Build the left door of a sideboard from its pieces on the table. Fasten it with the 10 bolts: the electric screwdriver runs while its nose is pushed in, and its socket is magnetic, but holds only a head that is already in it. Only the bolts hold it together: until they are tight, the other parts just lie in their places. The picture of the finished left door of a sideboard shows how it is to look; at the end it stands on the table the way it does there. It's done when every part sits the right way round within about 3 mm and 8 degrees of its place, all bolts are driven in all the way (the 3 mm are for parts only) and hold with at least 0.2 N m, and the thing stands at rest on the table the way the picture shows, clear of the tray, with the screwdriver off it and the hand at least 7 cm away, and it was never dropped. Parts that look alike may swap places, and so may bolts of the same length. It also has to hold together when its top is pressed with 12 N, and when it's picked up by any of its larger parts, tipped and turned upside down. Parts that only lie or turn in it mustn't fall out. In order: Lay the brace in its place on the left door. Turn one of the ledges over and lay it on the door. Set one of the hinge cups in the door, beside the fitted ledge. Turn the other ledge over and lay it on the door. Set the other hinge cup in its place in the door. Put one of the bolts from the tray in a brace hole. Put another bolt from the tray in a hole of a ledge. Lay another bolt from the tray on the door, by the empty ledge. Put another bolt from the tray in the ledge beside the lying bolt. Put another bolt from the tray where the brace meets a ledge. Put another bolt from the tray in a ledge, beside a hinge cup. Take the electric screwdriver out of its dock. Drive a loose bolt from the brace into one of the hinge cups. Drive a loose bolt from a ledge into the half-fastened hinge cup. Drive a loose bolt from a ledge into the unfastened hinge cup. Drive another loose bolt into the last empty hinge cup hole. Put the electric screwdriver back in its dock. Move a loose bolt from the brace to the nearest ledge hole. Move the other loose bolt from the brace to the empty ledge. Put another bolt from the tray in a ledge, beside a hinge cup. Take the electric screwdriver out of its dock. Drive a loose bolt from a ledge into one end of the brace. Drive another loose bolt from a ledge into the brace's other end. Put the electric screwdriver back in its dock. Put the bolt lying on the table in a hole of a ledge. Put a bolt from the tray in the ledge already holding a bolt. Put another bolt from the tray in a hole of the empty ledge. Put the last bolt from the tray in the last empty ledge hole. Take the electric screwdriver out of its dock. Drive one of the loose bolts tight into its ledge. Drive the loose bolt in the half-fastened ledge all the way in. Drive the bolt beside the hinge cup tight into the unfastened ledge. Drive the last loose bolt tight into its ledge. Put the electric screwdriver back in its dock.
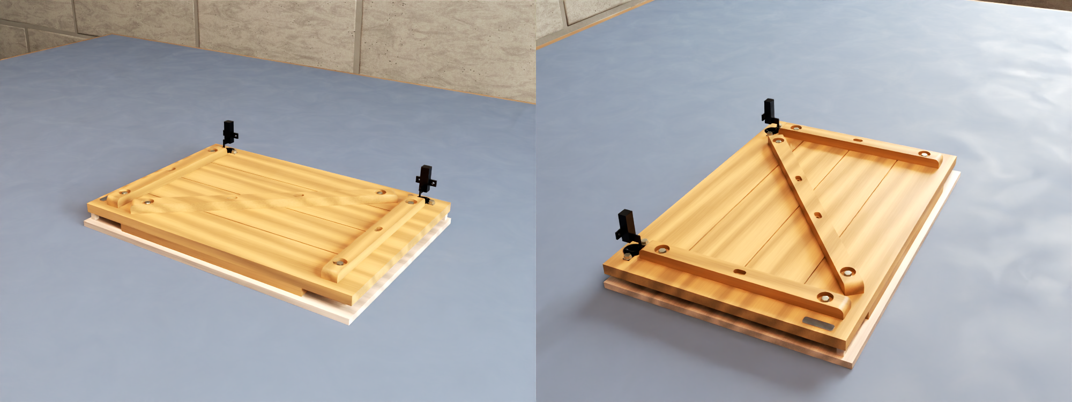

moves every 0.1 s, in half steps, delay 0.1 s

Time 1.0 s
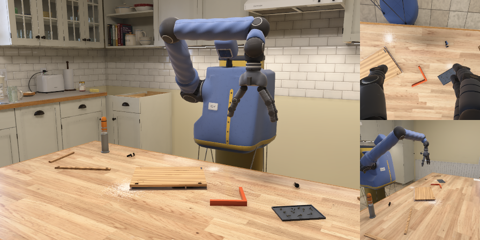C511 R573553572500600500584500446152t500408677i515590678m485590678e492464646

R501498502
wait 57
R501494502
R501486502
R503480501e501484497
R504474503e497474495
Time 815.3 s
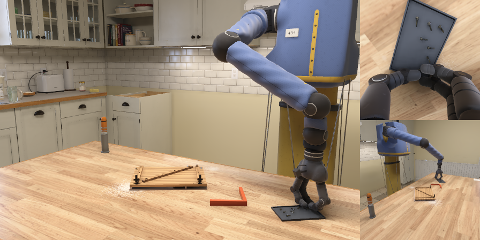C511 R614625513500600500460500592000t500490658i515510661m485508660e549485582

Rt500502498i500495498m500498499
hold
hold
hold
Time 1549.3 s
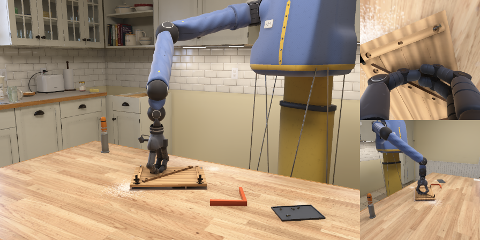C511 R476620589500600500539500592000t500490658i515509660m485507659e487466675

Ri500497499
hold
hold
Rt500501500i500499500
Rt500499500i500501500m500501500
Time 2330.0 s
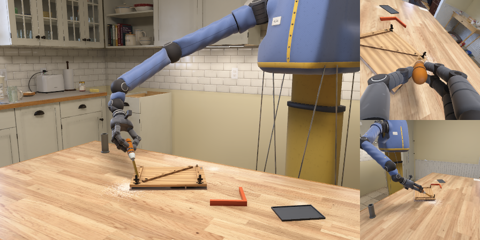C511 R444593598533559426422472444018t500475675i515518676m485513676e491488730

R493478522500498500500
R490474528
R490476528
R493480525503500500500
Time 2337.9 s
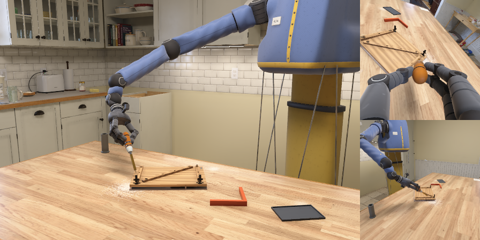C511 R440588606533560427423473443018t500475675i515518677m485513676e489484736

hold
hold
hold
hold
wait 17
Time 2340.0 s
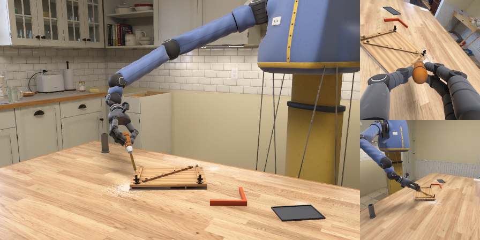C511 R440588606533560427423473443018t500475675i515518677m485513676e489484736

hold
R505488494503500502500
R510478485510500503500
R513466467522502505500
R520456449532506508500
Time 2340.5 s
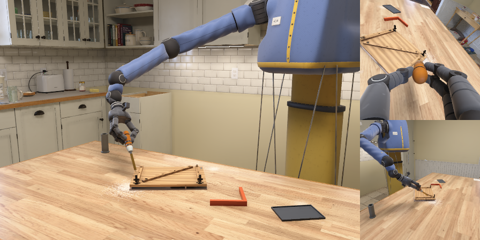C511 R441586605533562429423474442018t500475675i515518677m485513676e489482735

R526450432540506511500
R531448420546506513500e482428388
R532452418547508515500
R530460427544508515500
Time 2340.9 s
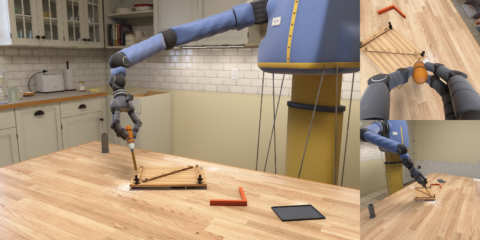C511 R446576589523584451421487440018t500475675i515519677m485513676e485470721

R526470444534506512500
R518482461524504509500
R511498480513502506500
R509510489
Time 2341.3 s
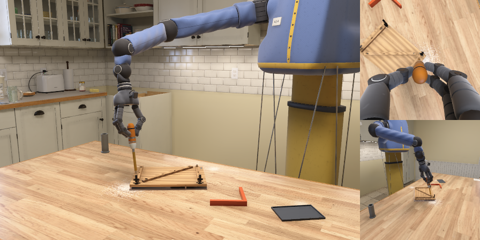C511 R450572579514595471419494441018t500475675i515519677m485513676e486460699

R505510497
R504502498
hold
hold
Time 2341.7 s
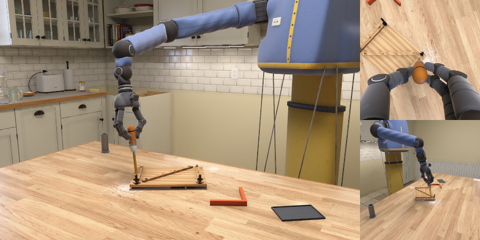C511 R450575578514595472420494441018t500475675i515519677m485513676e487460695

hold
hold
hold
hold
hold
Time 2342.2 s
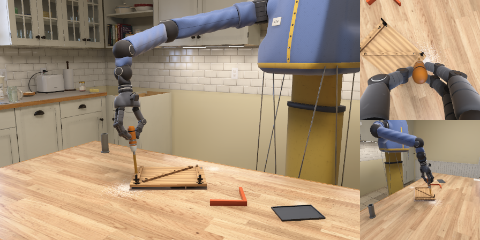C511 R450575578514595472420494441018t500475675i515519677m485513676e487460695

hold
hold
hold
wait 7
Ri500476489
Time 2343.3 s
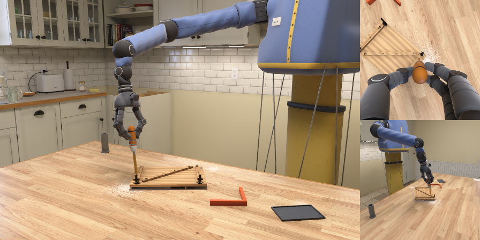C511 R450575578514595472420494441018t500475675i515519677m485513676e487461695

hold
hold
hold
hold
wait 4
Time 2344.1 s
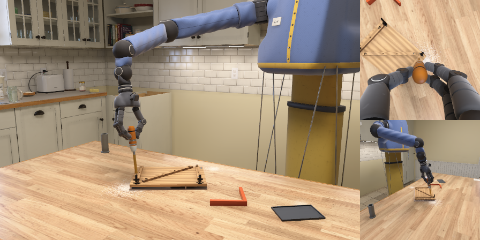C511 R450575578514595472420494441018t500475675i515519677m485513676e487461695

hold
hold
hold
hold
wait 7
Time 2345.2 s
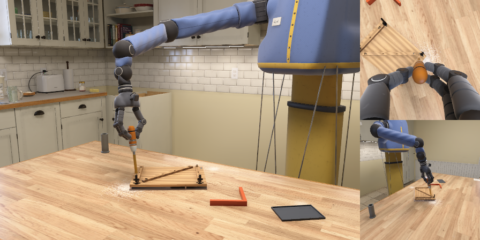C511 R450575578514595472420494441018t500475675i515519677m485513676e487461695

hold
hold
hold
hold
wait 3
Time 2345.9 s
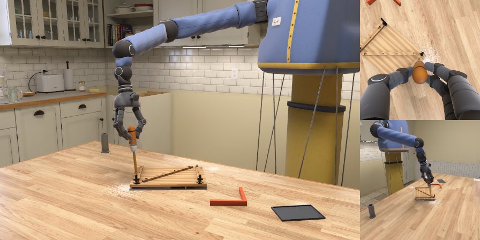C511 R450575578514595472420494441018t500475675i515519677m485513676e487461695

hold
hold
hold
hold
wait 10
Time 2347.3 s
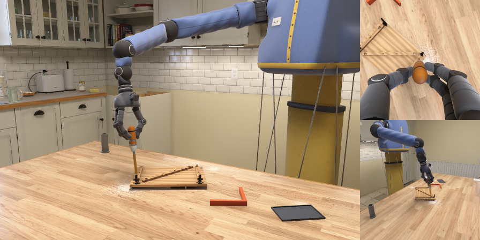C511 R450575578514595472420494441018t500475675i515519677m485513676e487461695

hold
hold
hold
hold
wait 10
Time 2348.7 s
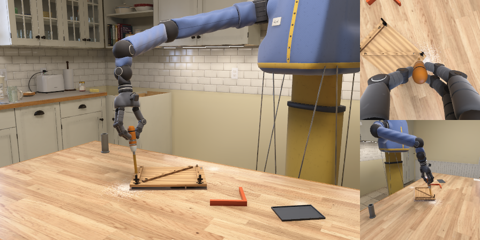C511 R450575578514595472420494441018t500475675i515519677m485513676e487461695

hold
hold
hold
hold
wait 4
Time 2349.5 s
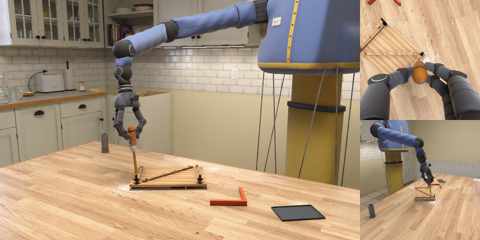C511 R450575578514595472420494441018t500475675i515519677m485513676e487461695

hold
hold
hold
hold
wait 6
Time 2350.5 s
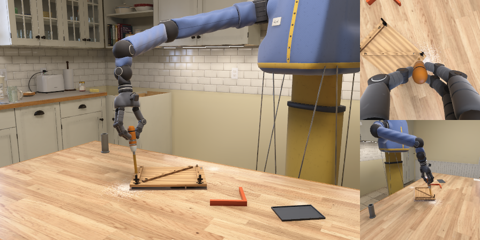C511 R450575578514595472420494441018t500475675i515519677m485513676e487461695

hold
hold
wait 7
R504498501
R507502501
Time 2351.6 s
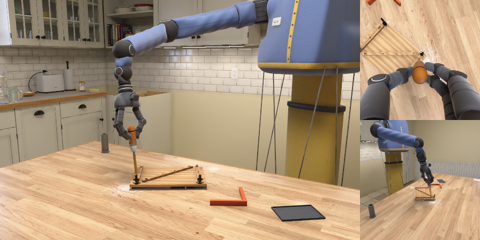C511 R450575578514595472420494441018t500475675i515519677m485513676e487461695

R507506501
R506506499
R506506499
R506504499
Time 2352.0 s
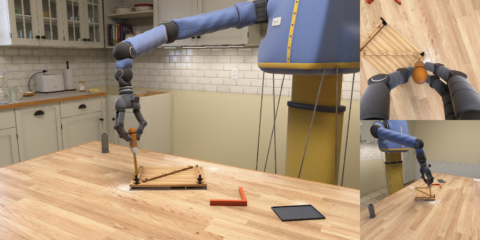C511 R451577578514595472420494441018t500475675i515519677m485513676e487462695

R504502501
R504500501
R503500500
R504500498
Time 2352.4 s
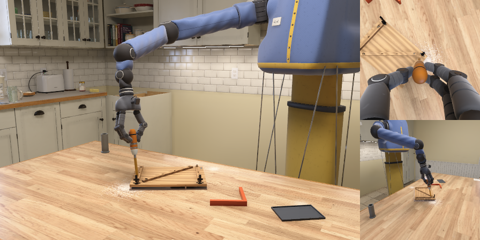C511 R451578578514595472420494441018t500475675i515519677m485513676e487463695

R504500498
R503496500
hold
hold
hold
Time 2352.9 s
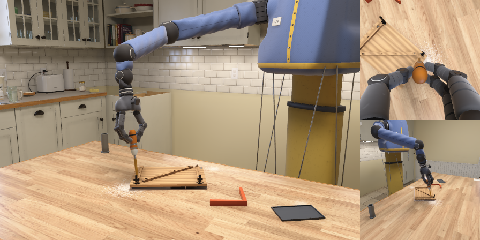C511 R451579577514595472420494441018t500475675i515519677m485513676e487463694

hold
hold
hold
hold
hold
hold
hold
hold
hold
hold
hold
hold
hold
hold
hold
Rm500495499
hold
hold
Rm500495498
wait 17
R503496502
hold
R502494501
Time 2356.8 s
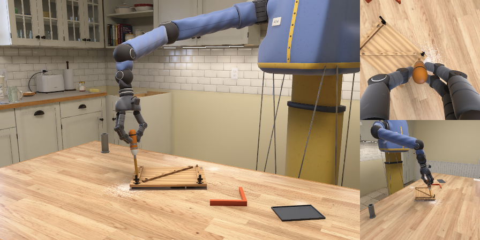C511 R451579578514595472420494441018t500475675i515519677m485513676e487463695

R502494501
R503496502
R502496504
hold
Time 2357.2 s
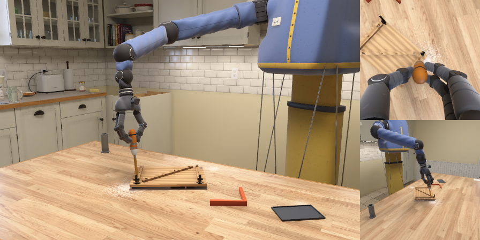C511 R451579578514595472420494441018t500475675i515519677m485513676e487463695

R502496501
R503496500502500501500
R507496495504500501500
R509494492506500502500
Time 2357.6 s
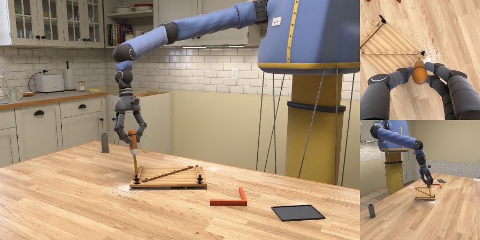C511 R451579578514595472420494441018t500475675i515518677m485513676e487463695

R509494489506500505500
R509494489506500505500
R510496490508500503500
R509496489508500503500
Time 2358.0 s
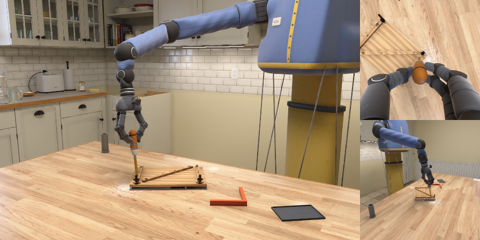C511 R452578576511596476420495441018t500475675i515518677m485513676e488462690

R509496489508500503500
R510496487508500503500
R509494489506500505500
R510494490505500504500
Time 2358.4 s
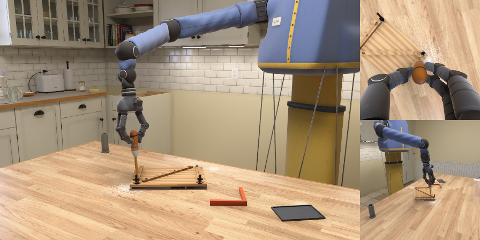C511 R453578574509598481420496441018t500475675i515518677m485513676e490460684

R510494490506500502500
R509494489508500503500
R509494489508500503500
R509496489506500505500
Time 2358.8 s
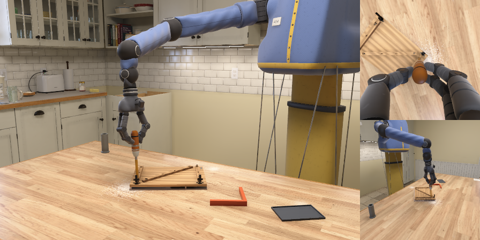C511 R454578572507599486420497440018t500475675i515518677m485513676e492459679

R509498489506500505500
R510498490506500502500
R510498490506500502500
R508498493
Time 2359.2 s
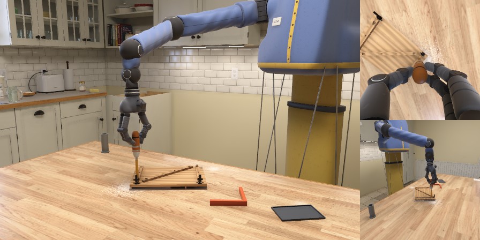C511 R455578570504599490420498440018t500475675i515518677m485513676e494459673

R507498495503500502500
R503500500
hold
R503496500
